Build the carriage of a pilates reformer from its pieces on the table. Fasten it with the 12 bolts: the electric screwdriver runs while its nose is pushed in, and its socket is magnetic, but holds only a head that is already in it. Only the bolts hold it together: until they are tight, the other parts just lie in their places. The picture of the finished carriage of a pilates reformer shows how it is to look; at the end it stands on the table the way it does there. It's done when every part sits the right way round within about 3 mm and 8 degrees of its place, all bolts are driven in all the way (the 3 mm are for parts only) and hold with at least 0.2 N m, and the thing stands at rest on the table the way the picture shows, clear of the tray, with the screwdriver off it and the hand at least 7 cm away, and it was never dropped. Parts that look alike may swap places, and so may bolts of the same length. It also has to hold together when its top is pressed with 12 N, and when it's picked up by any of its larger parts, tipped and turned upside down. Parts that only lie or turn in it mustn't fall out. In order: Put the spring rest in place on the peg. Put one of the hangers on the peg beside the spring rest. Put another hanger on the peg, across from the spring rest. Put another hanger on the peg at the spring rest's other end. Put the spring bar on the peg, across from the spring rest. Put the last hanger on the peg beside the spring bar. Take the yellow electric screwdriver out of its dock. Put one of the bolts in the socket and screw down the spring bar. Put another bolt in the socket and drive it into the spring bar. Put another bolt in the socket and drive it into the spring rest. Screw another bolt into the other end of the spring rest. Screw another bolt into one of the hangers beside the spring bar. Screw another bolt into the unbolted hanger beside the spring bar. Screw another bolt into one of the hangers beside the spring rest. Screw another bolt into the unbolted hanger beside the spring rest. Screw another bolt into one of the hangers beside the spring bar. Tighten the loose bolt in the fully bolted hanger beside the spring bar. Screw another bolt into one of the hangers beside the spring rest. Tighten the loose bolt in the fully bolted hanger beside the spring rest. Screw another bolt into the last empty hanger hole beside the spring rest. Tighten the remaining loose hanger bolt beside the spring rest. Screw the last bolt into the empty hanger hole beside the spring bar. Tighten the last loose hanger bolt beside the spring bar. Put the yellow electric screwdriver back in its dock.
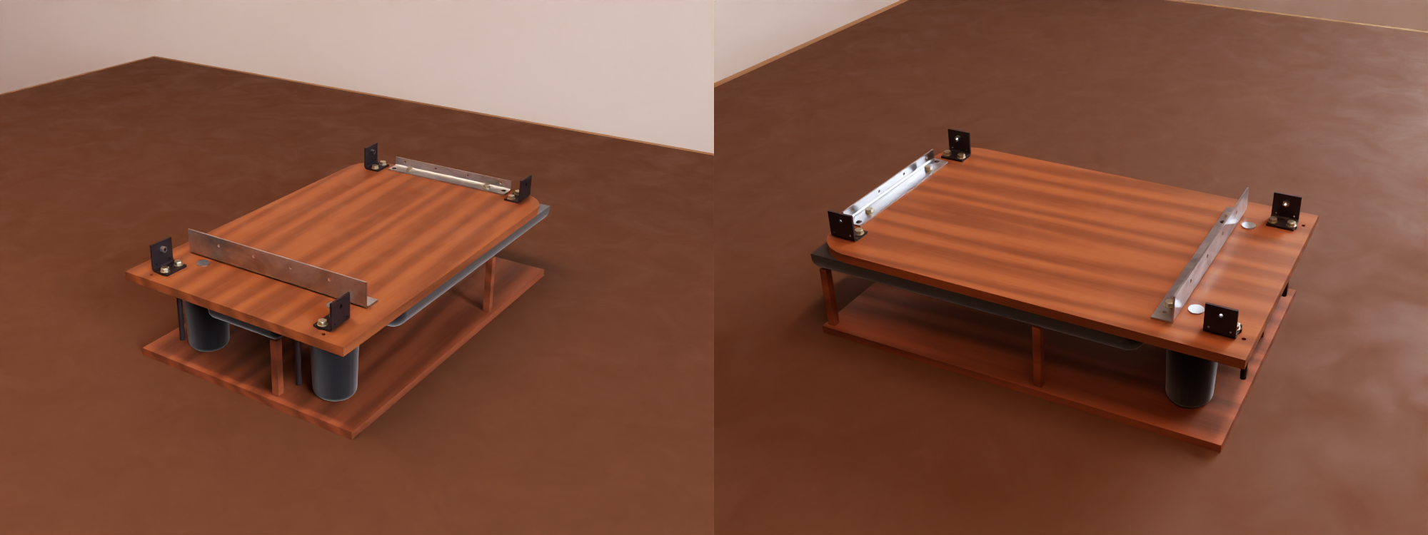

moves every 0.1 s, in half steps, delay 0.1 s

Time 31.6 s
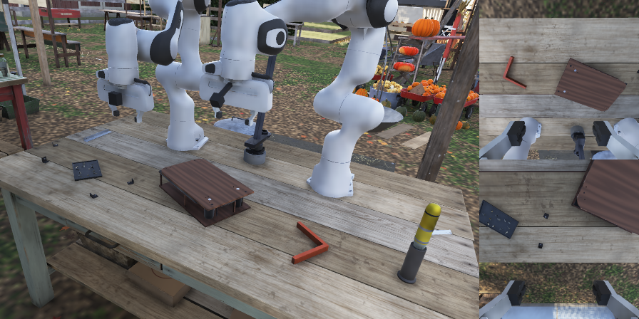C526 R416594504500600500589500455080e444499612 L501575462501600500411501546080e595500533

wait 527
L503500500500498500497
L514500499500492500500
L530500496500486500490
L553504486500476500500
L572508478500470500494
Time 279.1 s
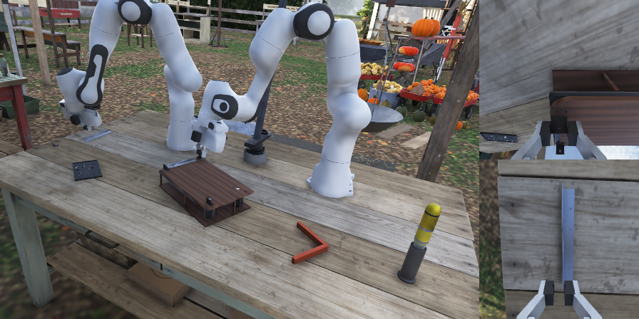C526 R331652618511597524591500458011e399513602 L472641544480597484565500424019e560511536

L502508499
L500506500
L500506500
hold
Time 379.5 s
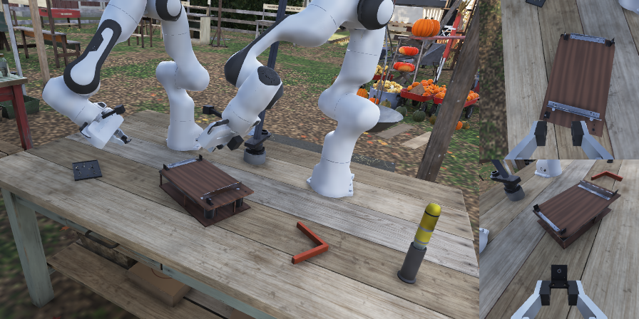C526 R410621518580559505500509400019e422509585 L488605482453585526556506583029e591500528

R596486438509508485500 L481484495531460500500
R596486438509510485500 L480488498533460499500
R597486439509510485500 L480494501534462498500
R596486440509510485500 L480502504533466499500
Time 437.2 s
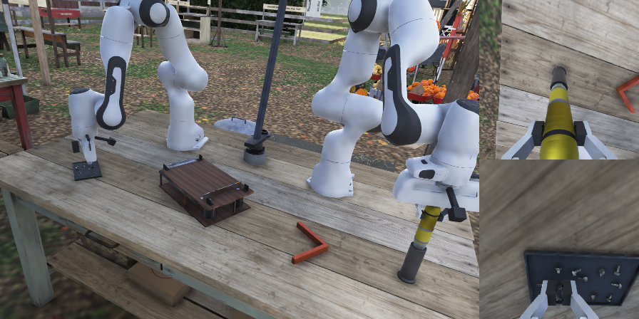C526 R361660548500600501550501414006e412515581 L627615420501600500401501515034e608501518

R499514498498498501500
R500510500
hold
hold
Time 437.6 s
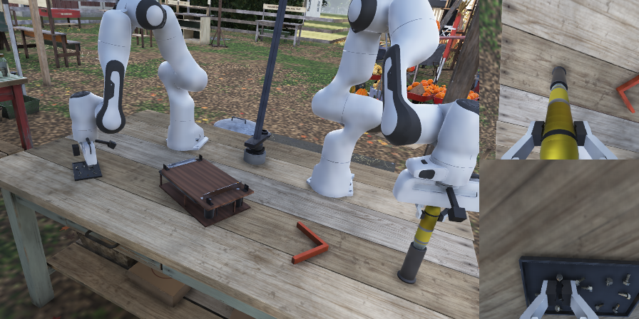C526 R360663548500600500551500414006e410517579 L627615420501600501401501514034e608501518

hold
R500500500500500500494
hold
hold
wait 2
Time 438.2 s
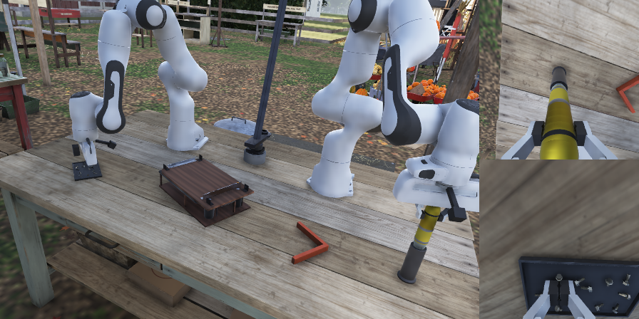C526 R360663548500600500551500414002e410517579 L627615420501600501401501514034e608501518

hold
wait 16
R500496500 L500494500
R500486500 L500478500
R502470499500504500500 L500452500
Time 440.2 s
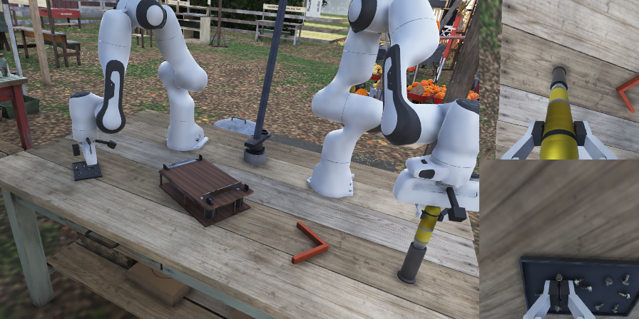C526 R360663548500600500551500414002e410517579 L627614420501600501401501514034e608501518

R506454498500510500500 L502422499
R516444495499520498500 L503400500
R533446486499532496500 L503386500
R549450478499538493500 L490388500500504500500
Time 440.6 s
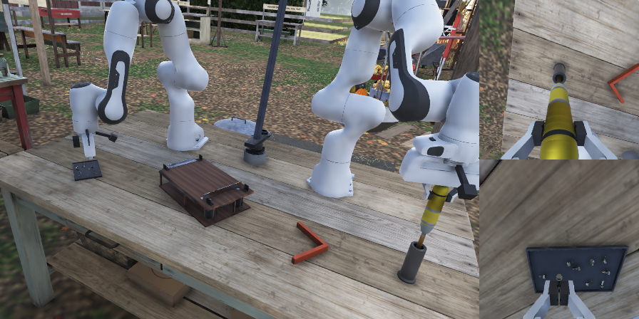C526 R363653547500600499541499409002e416511584 L628598420501600500401501514034e613500527

R564456471498538491500 L462406500500514500500
R568460466497536490500 L430430500500522500500
R571468463496534485500 L406452501500526500500e509502514
R575472465496530483500 L394468503500524500500
